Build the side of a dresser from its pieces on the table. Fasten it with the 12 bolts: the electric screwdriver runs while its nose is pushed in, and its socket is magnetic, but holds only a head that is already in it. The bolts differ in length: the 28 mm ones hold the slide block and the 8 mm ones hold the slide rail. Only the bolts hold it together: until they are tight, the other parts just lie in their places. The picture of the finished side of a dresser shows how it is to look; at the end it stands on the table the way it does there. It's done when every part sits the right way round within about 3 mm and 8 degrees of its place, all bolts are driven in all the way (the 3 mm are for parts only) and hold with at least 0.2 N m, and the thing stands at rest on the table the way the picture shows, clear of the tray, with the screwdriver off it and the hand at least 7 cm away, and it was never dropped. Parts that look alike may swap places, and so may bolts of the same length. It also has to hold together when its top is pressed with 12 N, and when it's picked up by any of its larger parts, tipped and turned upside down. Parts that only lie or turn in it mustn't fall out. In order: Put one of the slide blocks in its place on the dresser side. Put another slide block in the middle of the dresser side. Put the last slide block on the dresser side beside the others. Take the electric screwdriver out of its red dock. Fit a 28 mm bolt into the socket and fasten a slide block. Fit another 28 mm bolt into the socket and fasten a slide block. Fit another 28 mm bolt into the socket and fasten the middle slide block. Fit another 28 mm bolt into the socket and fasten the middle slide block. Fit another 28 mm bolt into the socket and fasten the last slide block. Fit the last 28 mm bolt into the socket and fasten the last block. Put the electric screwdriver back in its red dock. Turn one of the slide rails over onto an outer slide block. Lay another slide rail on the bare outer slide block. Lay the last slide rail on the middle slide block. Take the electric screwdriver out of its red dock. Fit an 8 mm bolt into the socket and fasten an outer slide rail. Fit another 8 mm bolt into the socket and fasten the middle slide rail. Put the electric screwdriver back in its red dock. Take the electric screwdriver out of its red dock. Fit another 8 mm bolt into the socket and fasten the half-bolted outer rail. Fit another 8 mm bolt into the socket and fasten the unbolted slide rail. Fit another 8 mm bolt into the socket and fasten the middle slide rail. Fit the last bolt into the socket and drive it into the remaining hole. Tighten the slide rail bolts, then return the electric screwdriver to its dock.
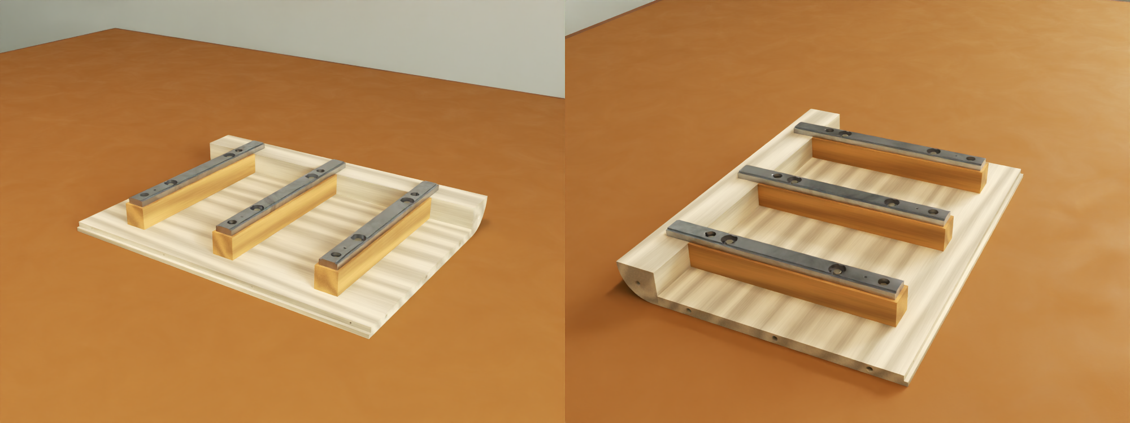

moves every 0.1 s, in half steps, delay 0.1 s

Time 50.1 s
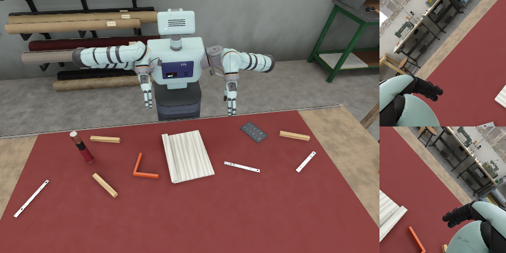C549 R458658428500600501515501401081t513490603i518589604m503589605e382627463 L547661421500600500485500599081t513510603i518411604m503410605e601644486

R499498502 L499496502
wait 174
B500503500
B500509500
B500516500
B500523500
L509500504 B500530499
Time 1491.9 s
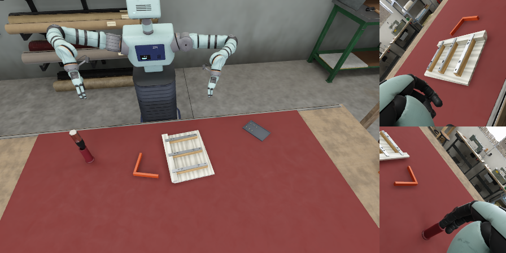C549 R367674455500600501532501405062t512502604i518576605m503576605e315634539 L535704494500600500521500598018t514482590i514439591m505464562e572665583

R503502405497532501500t501514500i500490501m500495500e555476426
R505504406497532501500t501521498i500486500m500492499
R504504409497534501500t500496500i500502500m500500499
R504506409497534501500m500503500
R501504406497534501500
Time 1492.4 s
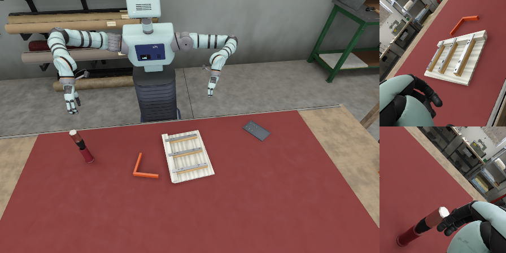C549 R368676429500600502502502400045t513513605i518570606m503572605e330629519 L535704494500600500521500598018t514482590i514439591m505464562e572665583

R499500405497532501500
R499496410497530503500
R501494424495526502500
R502494448496520500500
R500496471497512501500
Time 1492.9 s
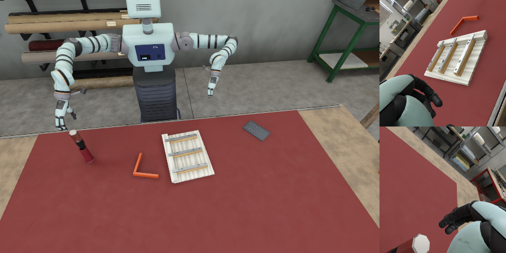C549 R368676405500600502475502403058t513504605i518575606m503575605e353634501 L535704493500600500521500598018t514482590i514439591m505464562e572665583

R498498490
hold
R497498503
hold
hold
hold
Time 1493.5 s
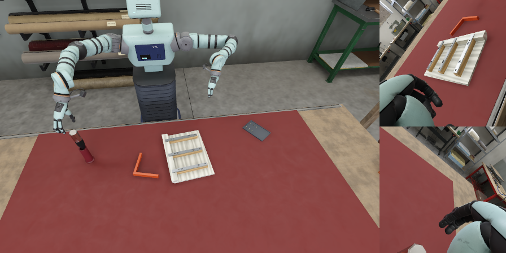C549 R368676402500600501472501404058t513504605i518575606m503575605e359637498 L535704494500600500521500598018t514482590i514439591m505464562e572665583

hold
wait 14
R498498504500502500500
R498502505499506497500
R497510507500514496500
R497514507501520494500e510500498
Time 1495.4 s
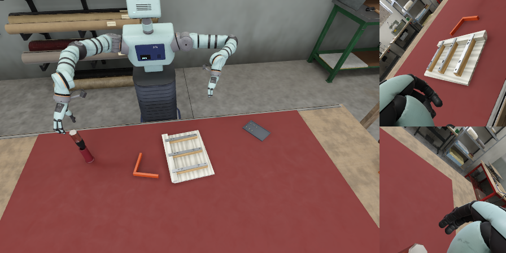C549 R368677402501600500468501405058t513504605i518575606m503575605e359637498 L535704494500600500521500598018t514482590i514439591m505464562e572665583

R499518508500524491500
R499522508498528490500
R497528507499526493500
R494538508501520494500
R494546508500514496500
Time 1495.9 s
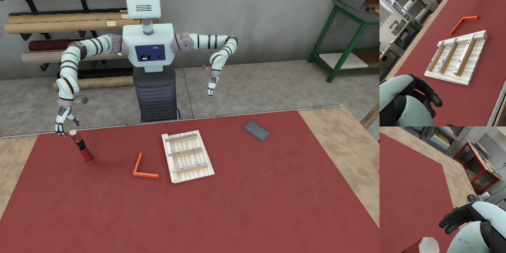C549 R368685403508600499448504415058t513504605i518575606m503575605e359637498 L535704494500600500521500598018t514482590i514439591m505464562e572665583

R495554506
R496558505
R497556503
R499544502
R502528501
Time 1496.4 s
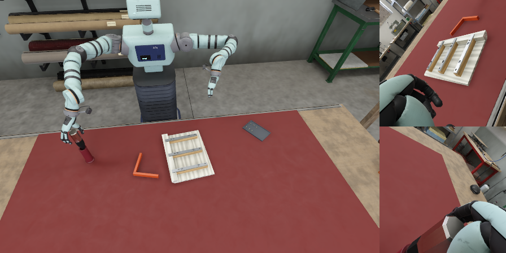C549 R367700404510600499444504417058t513504605i518575606m503575605e357642496 L535704494500600500521500598018t514482590i514439591m505464562e572665583

R499514502
hold
hold
hold
R499498502
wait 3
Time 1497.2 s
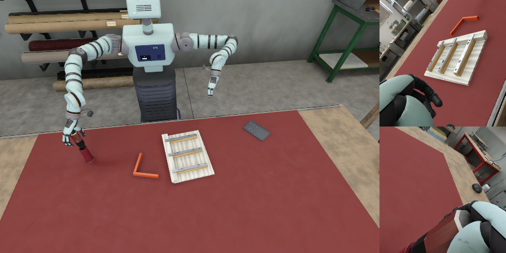C549 R368703403510600499444504417058t513504604i518575606m503575605e357644496 L535704494500600500521500598018t514482590i514439591m505464562e572665583

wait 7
Rt500500499
hold
hold
hold
Rt500500501
hold
hold
hold
R498498504
R498500504501500498500
R498504504
R497506503501500498500
R497506503
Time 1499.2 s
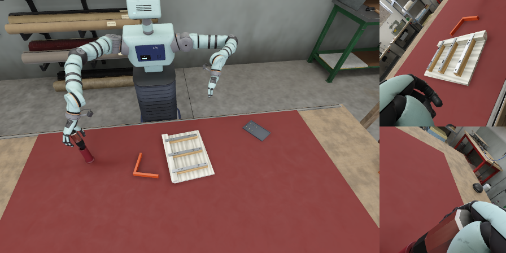C549 R368703403510599499444505417058t513504605i518575606m503575605e357645496 L535704494500600500521500598018t514482590i514439591m505464562e572665583

R499508502
R499510502
R497510503t500500499
R497510503
Rt500499500i500496500m500495500
Ri500491500m500490500
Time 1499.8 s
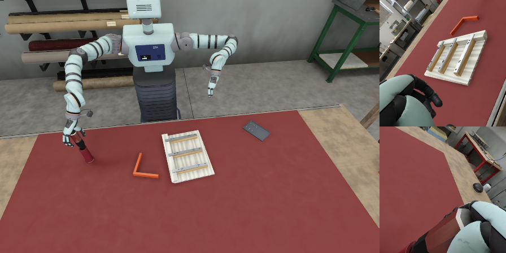C549 R367704403511599499444505417058t513504604i518575606m503575605e357645495 L535704494500600500521500598018t514482590i514439591m505464562e572665583

Rt500505501i500500499m500499500
Rt500513500i500498500m500501500
Rt501522498i500494500m500500499
Rt501524496i499488500m500495499
hold
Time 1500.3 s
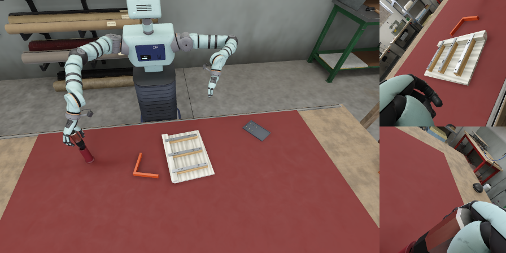C549 R367704403511599499444505417043t513514604i518569606m503570605e357645495 L535704494500600500521500598018t514482590i514439591m505464562e572665583

R497510501501500498500t500495501i500501500m500496501
R497510501t500495501i501500500m500497501
Rm500496501
Rt500499500i500499500m500495500
Rm500495500
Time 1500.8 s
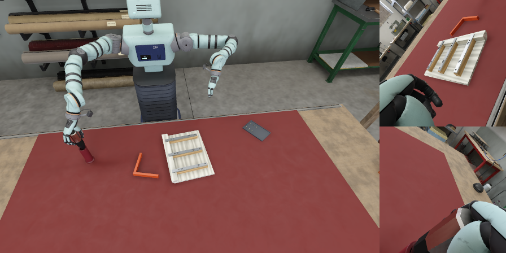C549 R367704403511599498444505417036t513515605i518563606m503564605e357645496 L535704494500600500521500598018t514482590i514439591m505464562e572665583

Rm500495500
Rm500495500
R498508504m500495500
Rt500509499i500494499m500498499
Rt501518496i500488497m500495497
Rt502524493i500484495m500492496
